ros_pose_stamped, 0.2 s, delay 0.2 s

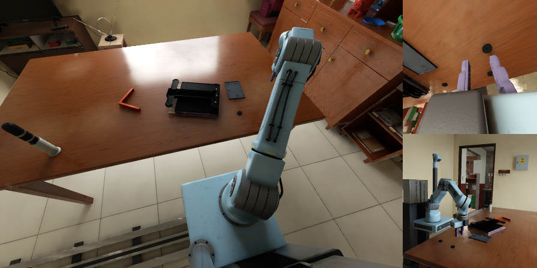R 591 -382 91, -3 1 -100, -34 -94 0, 33. Base. Camera 7 167 625, 52 -13 -84, -24 -97 0
pose: {position: {x: 0.5908, y: -0.3819, z: 0.0907}, orientation: {x: -0.985, y: 0.174, z: 0.016, w: 0.003}}
gripper: {position: 0.0334}
base: {forward: 0.0000, left: 0.0000, turn_left: 0.000}

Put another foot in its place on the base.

pose: {position: {x: 0.5908, y: -0.3812, z: 0.0910}, orientation: {x: -0.985, y: 0.174, z: 0.016, w: 0.002}}
base: {forward: 0.0000, left: -0.0089, turn_left: 0.000}
